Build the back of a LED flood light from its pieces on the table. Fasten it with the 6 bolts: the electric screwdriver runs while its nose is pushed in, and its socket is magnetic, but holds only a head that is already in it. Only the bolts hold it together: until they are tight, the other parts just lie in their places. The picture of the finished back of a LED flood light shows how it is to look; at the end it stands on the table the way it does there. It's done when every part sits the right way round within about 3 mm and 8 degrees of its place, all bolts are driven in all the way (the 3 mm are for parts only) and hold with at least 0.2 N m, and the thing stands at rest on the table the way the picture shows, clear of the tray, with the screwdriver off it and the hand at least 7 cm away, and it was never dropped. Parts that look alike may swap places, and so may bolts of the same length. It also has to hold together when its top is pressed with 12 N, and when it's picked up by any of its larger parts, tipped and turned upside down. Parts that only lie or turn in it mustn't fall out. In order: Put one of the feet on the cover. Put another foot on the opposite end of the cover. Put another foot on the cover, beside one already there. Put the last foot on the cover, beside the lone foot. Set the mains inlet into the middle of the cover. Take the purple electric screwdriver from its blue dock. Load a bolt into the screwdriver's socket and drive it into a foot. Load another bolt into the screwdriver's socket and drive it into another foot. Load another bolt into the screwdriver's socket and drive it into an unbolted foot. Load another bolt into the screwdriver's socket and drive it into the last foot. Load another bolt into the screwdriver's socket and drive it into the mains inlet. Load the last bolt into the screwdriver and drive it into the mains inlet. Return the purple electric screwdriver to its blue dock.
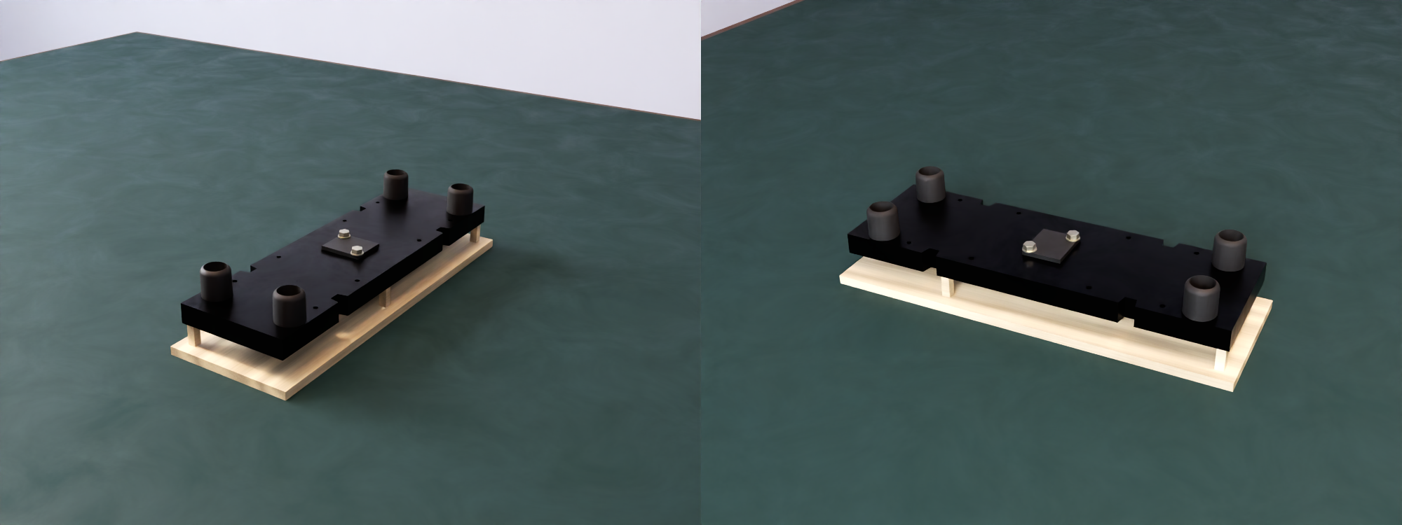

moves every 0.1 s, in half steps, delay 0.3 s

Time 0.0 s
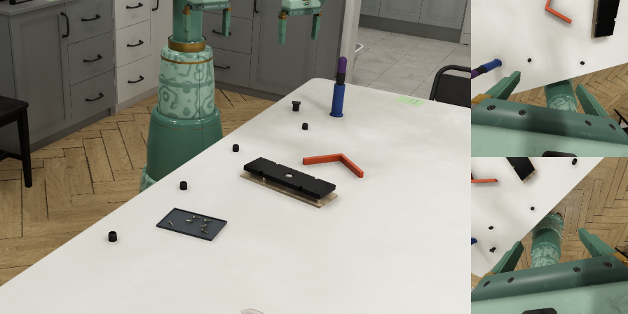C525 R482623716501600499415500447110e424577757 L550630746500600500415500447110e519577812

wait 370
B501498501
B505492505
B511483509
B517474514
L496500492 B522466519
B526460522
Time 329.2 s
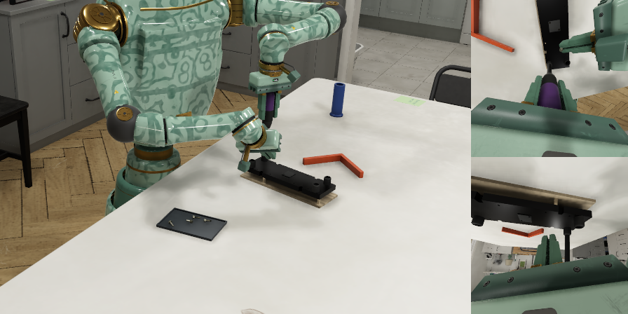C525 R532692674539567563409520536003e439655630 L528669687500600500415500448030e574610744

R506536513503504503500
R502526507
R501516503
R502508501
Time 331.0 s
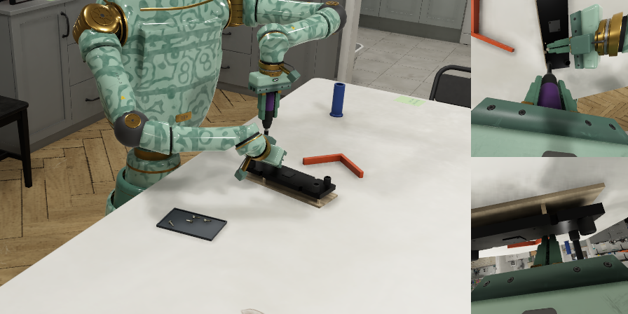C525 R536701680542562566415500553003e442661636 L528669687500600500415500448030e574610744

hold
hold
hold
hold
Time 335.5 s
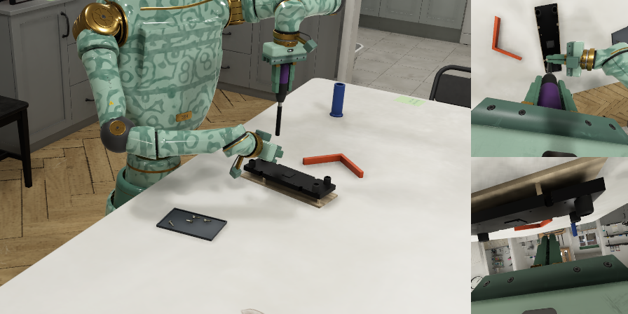C525 R537691679561542567425503567003e433665637 L535645676500600501415500448030e570595740

R496496501
hold
hold
hold
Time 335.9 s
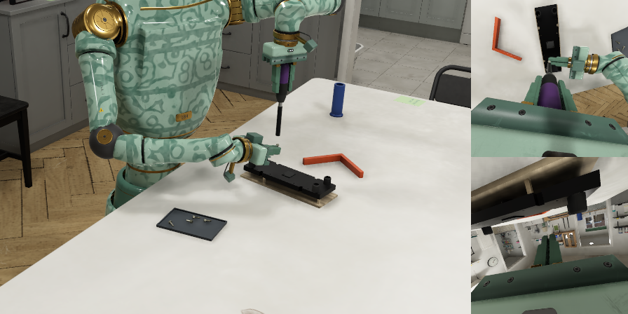C525 R536689678571526565432501574003e425672642 L535645676500600500415500448030e570595740

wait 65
L500504500
L498512499
L498518499
L498518499
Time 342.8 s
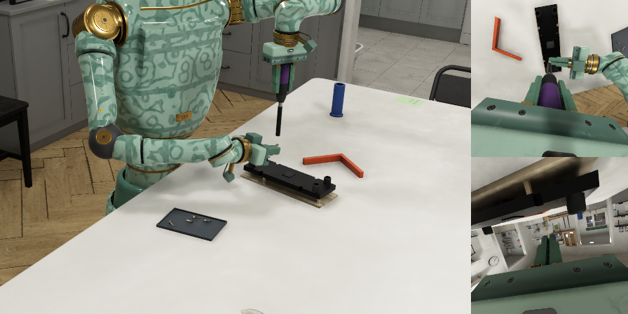C525 R536688678571526565433501574003e424673642 L535645676500600500415500448030e570595740

L500516500
L499514502
R499498502 L499508502
L500504500
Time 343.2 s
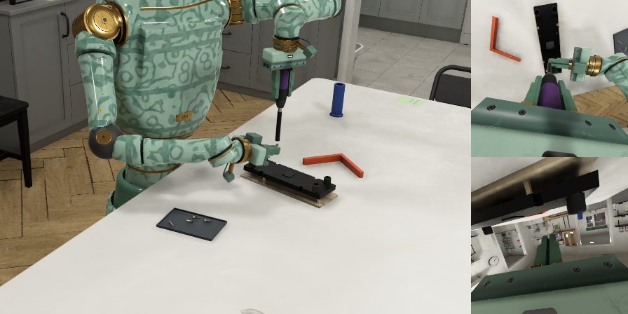C525 R536688678571526565433501574003e424673642 L535650675500600500415500448030e570598739

L500502500
hold
L497500501
hold
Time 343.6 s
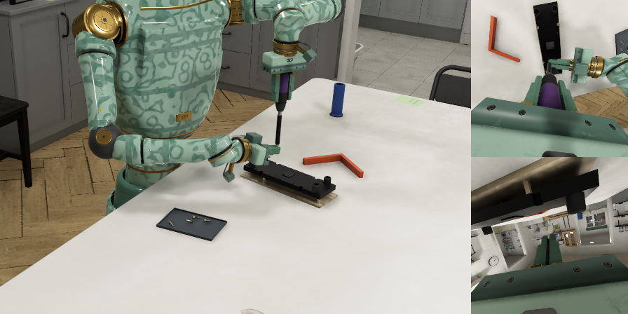C525 R536688678571526565433501574003e424672642 L535652675500600500415500448030e571599739

hold
L499500502
hold
hold
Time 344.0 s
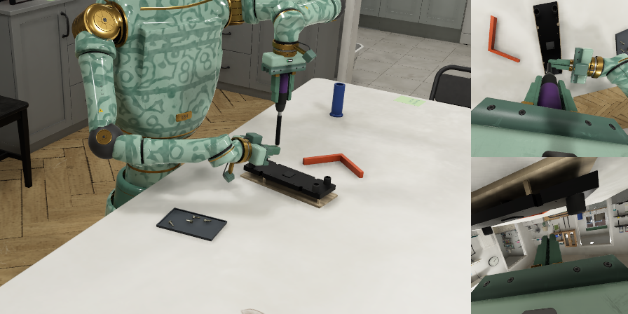C525 R536689678571526565432501574003e424672642 L535652675500600500415500448030e571600739

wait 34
L499498502
L499498504
L501498504
L501500504
hold
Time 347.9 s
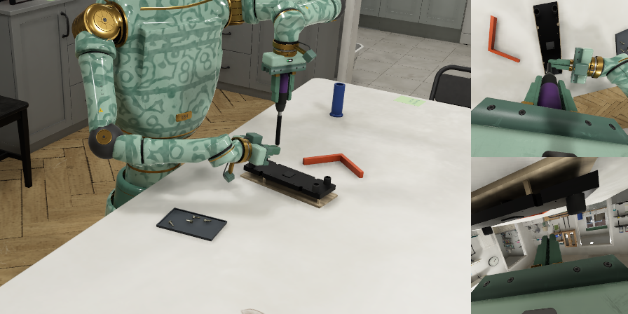C525 R536689678571526565432501574003e424672642 L535652675500600500415500448030e571600739

L497502501
L498502499500504500500
L498502499500532500500
L498502499500562500500
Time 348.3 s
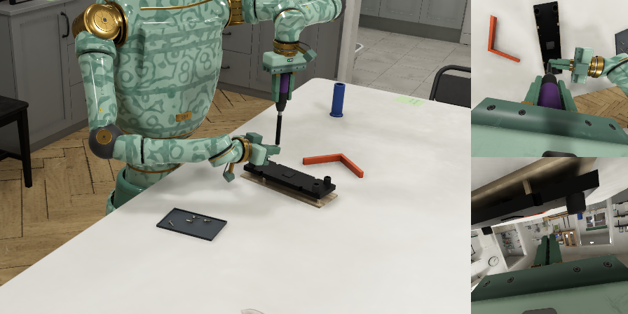C525 R536688678571526565432501574003e424672642 L536652676500600500415499448030e571600740

L498502499500580500500
L498502499500586500500e503538492
L497502501500586500500
L497500501500586500500
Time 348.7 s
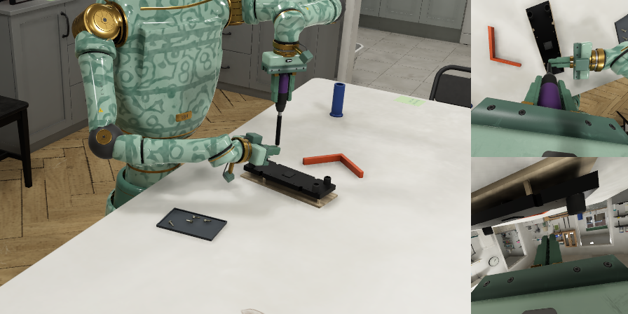C525 R536689678571526565433501574003e424672642 L535652676500600500405500468030e571602739

L497496501500584500500
L497498501500584500500
L497498501500584500500e496536494
L499498502500582500500
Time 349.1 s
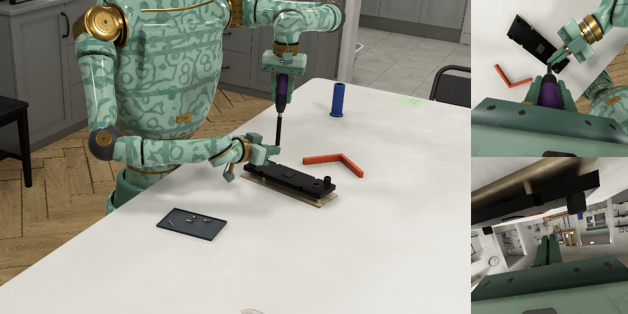C525 R536688678571526565433501574003e424673641 L535653676500600500404500529030e571609738

L499498502500554500500
L497500501500522500500
L498498499
hold
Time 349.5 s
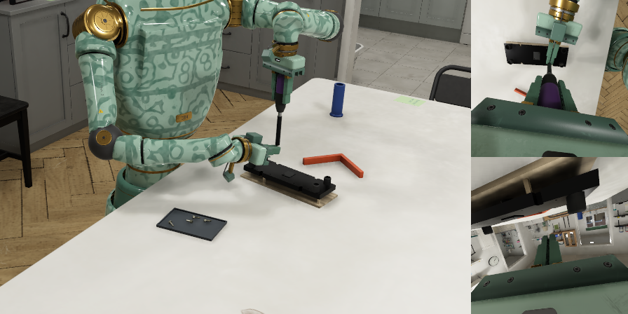C525 R536688678571526565432501574002e424673642 L535652676500600500438500578030e571615737

hold
hold
hold
hold
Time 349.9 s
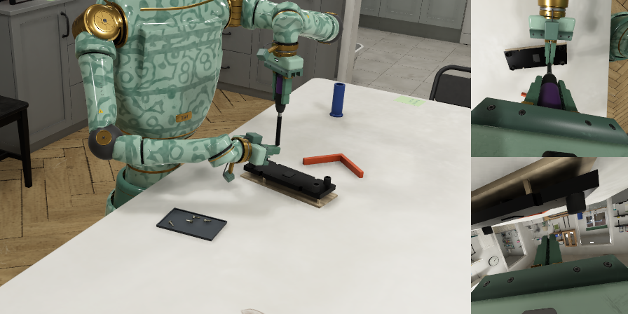C525 R536688678571526565433501574003e424673642 L535653677500600500445500584030e570616737

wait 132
R500500500500500500517
hold
hold
hold
R498498499 L499496502
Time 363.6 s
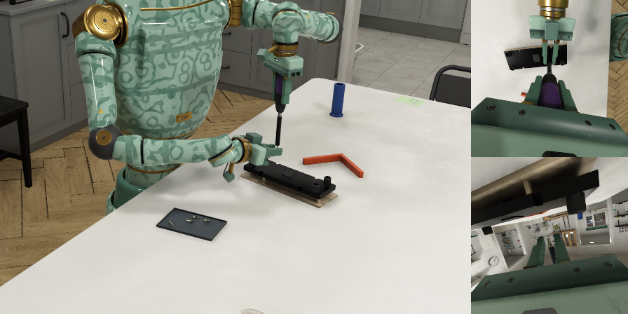C525 R536689678571526565433500574020e424673642 L535653676500600500445500584030e570616737

R491496495 L499488502
R482492485496498499500 L497478501
R468492476487496495500 L481476500
R460494469475492494500 L462482500
R457500471455484489500 L438500502
R462504476440476484503 L425520502
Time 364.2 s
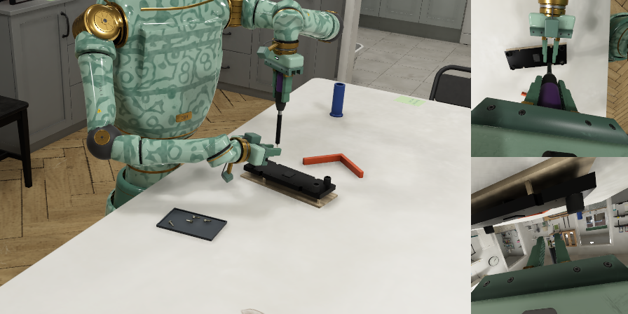C525 R534688677571526565432501574020e422672641 L535651677500600500445500584030e570614737

R462508481432470481500 L435534503e483526469
R463510479432466481495 L459538503
R461510478434462482500 L480538502
R463508479436458482500 L493534502
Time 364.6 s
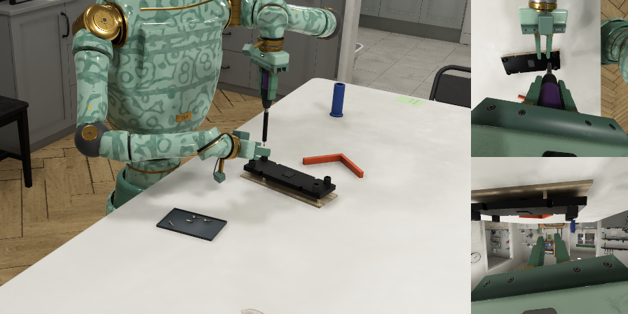C525 R526688671567540562426528562023e417668635 L524651677500600500445500584030e568612731

R463508479440454484500 L497528501
R463508477442452484500 L500522500
R464506475444450485500 L500514500
R463508473445446488503 L500508500
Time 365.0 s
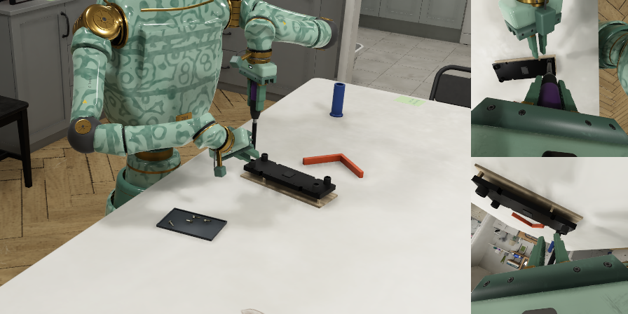C525 R518691666558559555422559520018e414662629 L518659677500600500445500584030e566619729

R464508475449444489500 L499502502
R464506475453442488496
R465506473455440489500
R467506472456438491500e503484492
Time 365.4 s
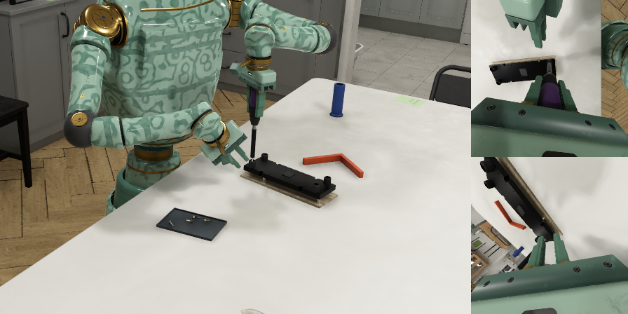C525 R510693659547575547431564466020e413657625 L518663677500600500445500584030e566622729

R468506470460436493500
R468506470464434494500
R468506470466434495500
R470504471468434493500
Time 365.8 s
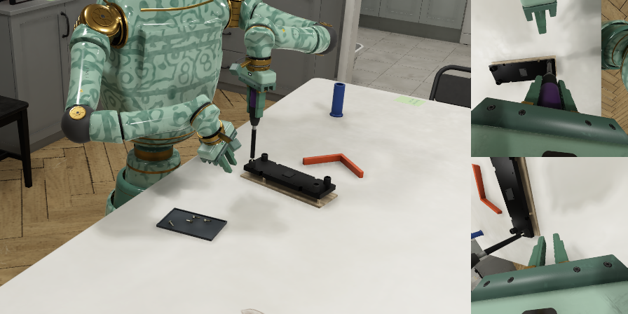C525 R503695653536585538461550423016e413653622 L518663677500600500445500584030e566622729

R470504471470432494500
R470504469472430495500
R471504467475430498500
R472504465477430499500
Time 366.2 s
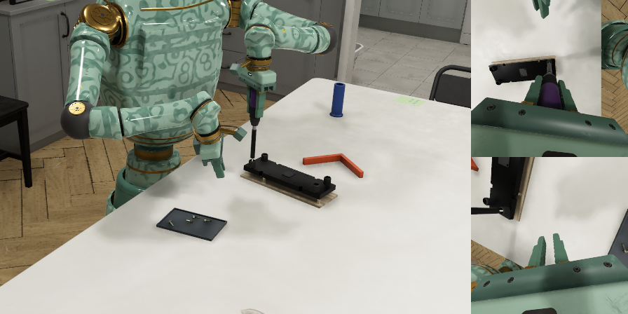C525 R497696646524592530506529405016e413650620 L518663677500600500445500584030e566622729

R474502466481430500500e500498500
R476502464484428499500
R476504464485428499500
R478504465485428499500
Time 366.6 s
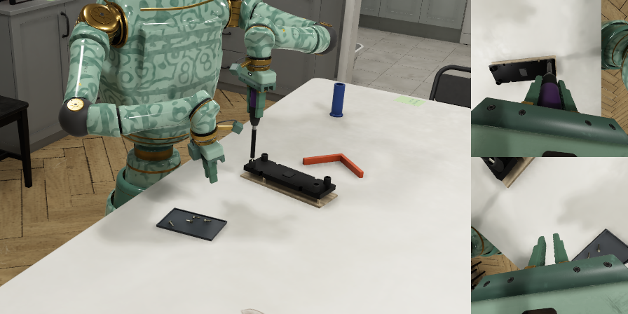C525 R492697639514597522553512416016e412647619 L518663677500600500445500584030e566622729

R478502465487428500500
R481502464490428499500
R481502464492426499500
R481502464494426500500
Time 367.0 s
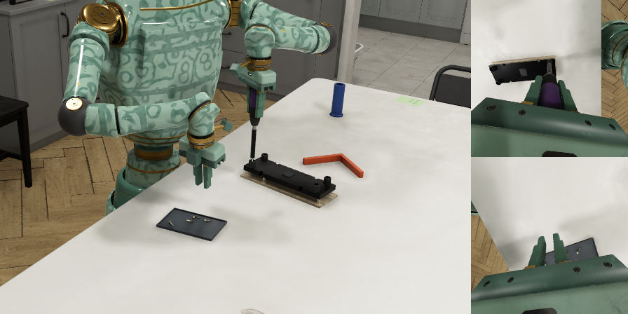C525 R488697633506598517585504447016e412647619 L518663677500600500445500584030e566622729

R483502463496428501500
R487502464498428499500
R488502462498428499500e501512504
R488504462498428499500
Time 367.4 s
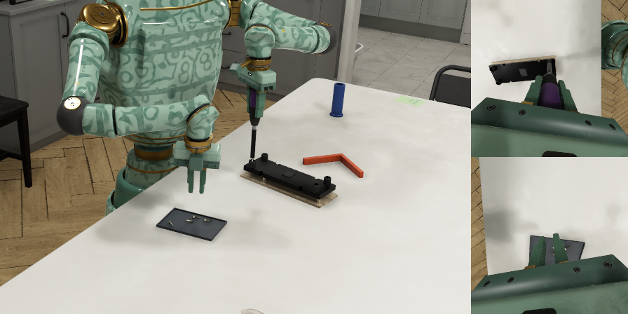C525 R484698625498599511600502504016e411647619 L518663677500600500445500584030e566622729

R488506466501430498500
R490508467503436499500
R493520477501452498500
R496530488501470498500
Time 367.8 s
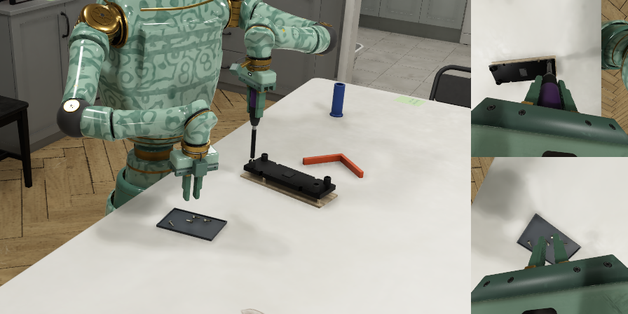C525 R481699617493599508585501553016e411649620 L518663677500600500445500584030e566622729

R498528495
R498520499500496500500
R500512500
hold
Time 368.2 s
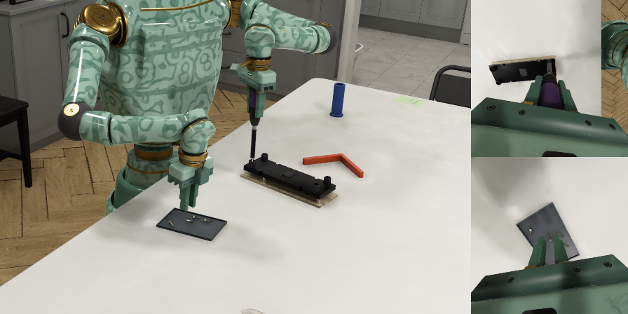C525 R479703613492599507560499580016e411652621 L518663677500600500445500584030e566622729

hold
hold
hold
hold
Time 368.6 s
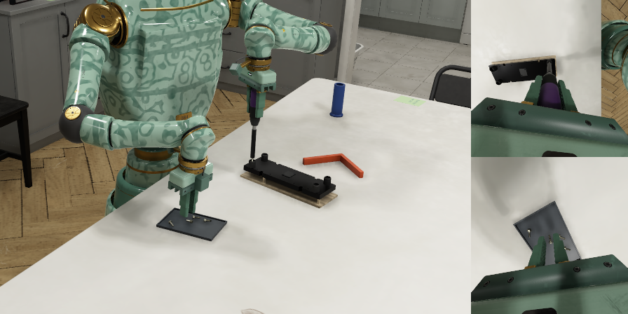C525 R479706612492599507559499581016e411653622 L518663677500600500445500584030e566622729

hold
hold
hold
hold
hold
R499498502
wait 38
L499502502
L499504502
L499506502
L498504499
L498504499
hold
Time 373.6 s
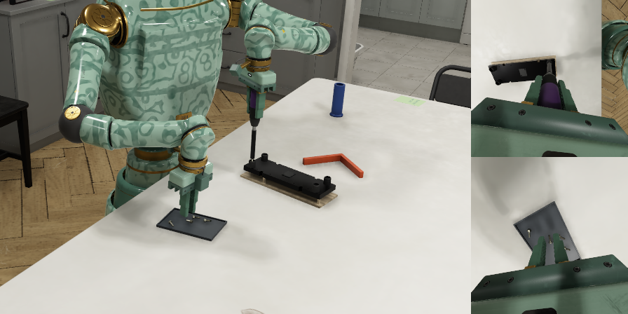C525 R479706613492599507559499581016e411653622 L518664677500600500445500584030e566623730

L499502502
L499502502
L499502502
L499502502
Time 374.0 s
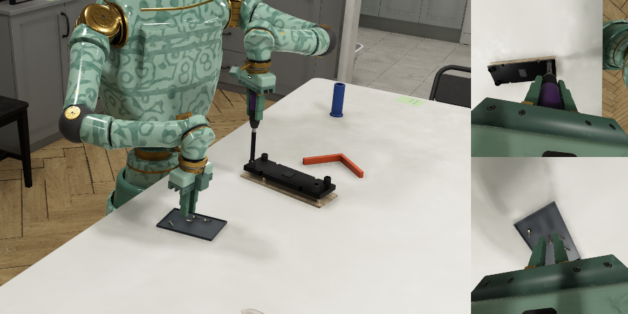C525 R479706613492599507559499581016e411653622 L518665677500600500445500584030e566624729

L499504502
L500506500
L500506500
L499504502
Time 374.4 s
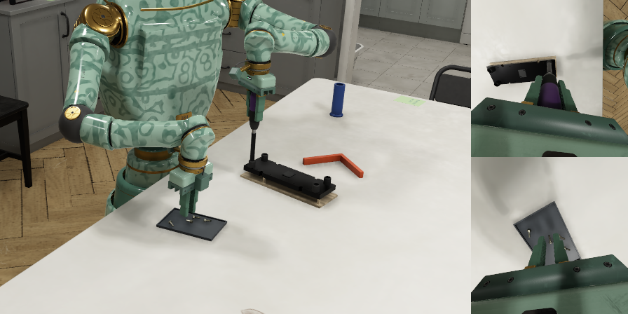C525 R479706613492599507559499581016e411653622 L518666677500600500445500584030e566625730

L499498502
hold
hold
hold
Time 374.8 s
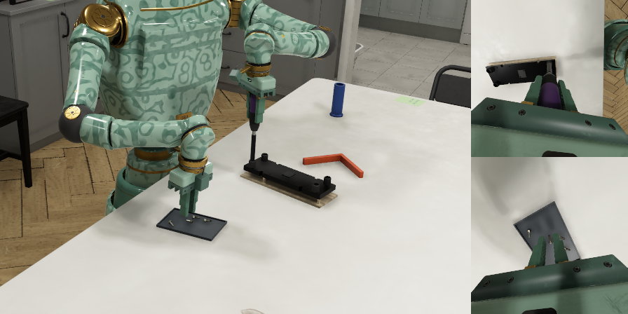C525 R479706613492599507559499581016e411653622 L518667677500600500445500584030e566625730

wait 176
L500500500
L500504500
L499506502
L499508502
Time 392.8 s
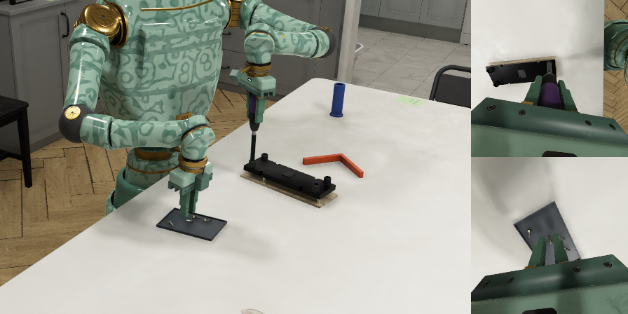C525 R479706613492599507559499581016e411653622 L518667677500600500445500584030e566625730

hold
L500506500
L500506500
L500508500
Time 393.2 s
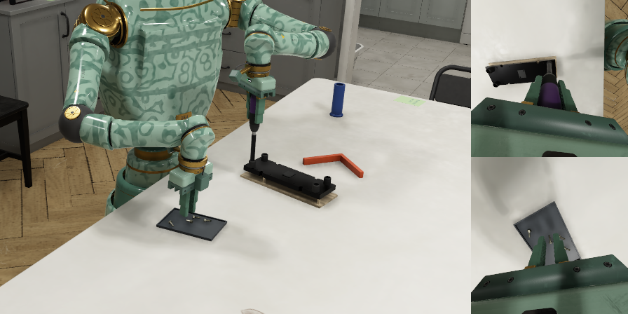C525 R479706613492599507559499581016e411653622 L518667677500600500445500584030e566626730

hold
hold
L499506502
L499508502
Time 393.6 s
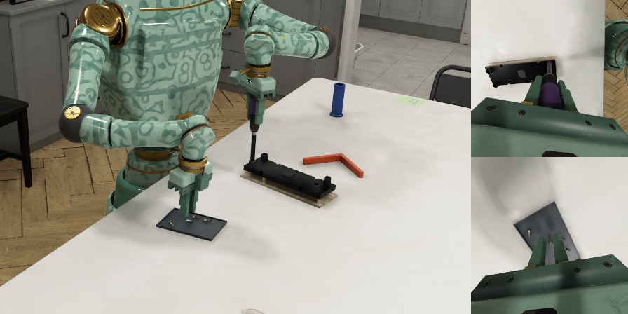C525 R479706613492599507559499581016e411653622 L518668677500600500445500584030e565626730

hold
hold
hold
L500508500
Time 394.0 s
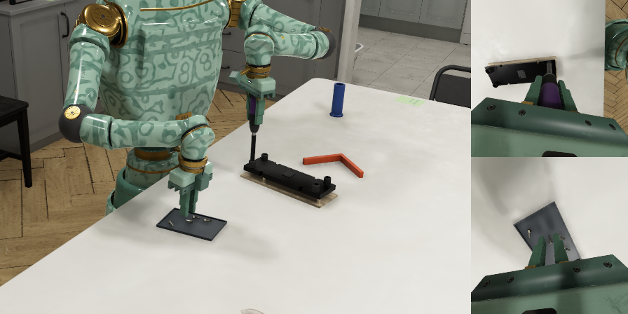C525 R479706613492599507559499581016e411653622 L518668677500600500445500584030e566626730

hold
hold
hold
hold
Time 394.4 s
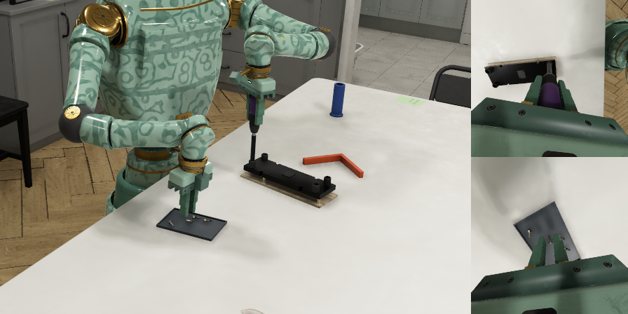C525 R479706613492599507559499581016e411653622 L518669677500600500445500584030e565626730

hold
hold
hold
R500500500500500500503
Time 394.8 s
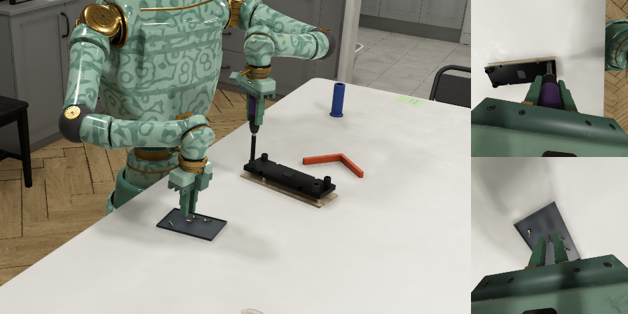C525 R479706613492599507559499581016e411653622 L518669677500600500445500584030e565627730

R500504500 L499508502
R500508500500500500491
R498514499
R499518497 L500506500
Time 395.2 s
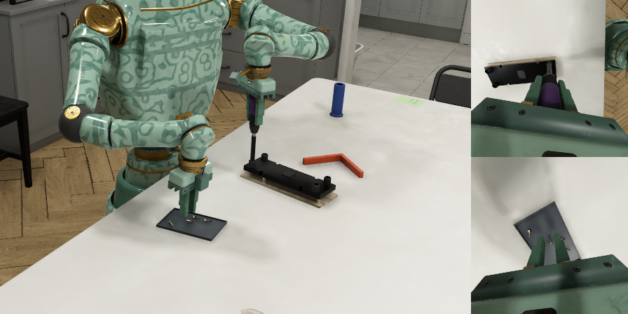C525 R479706613492599507559499581019e411653622 L518669677500600500445500584030e565627730

R499518497 L500508500
R501514498
R502508501
R501504503 L499508502
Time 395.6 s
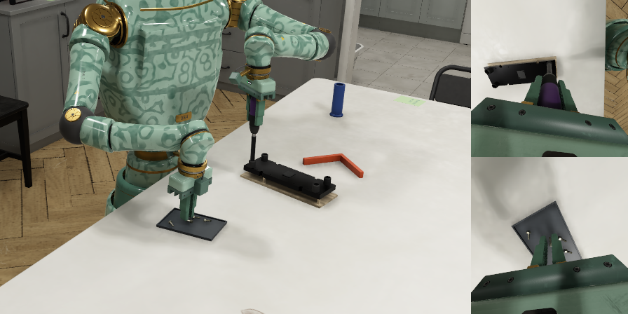C525 R479709612492599507559499581010e411655623 L518669677500600500445500584030e565627730

R499502502
R500502500
R500502500
L500508500
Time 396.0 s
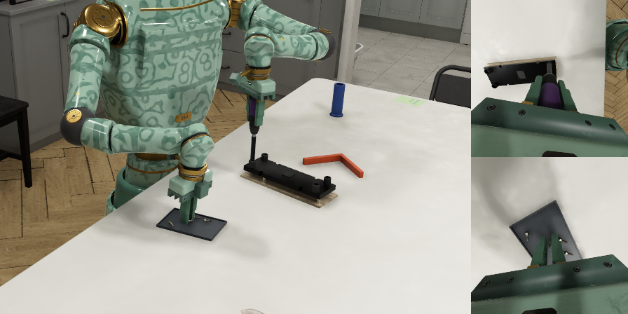C525 R479711612492599507559499581010e412656624 L518669677500600500445500583031e565627730

hold
R500502500500500500490
hold
L500510500
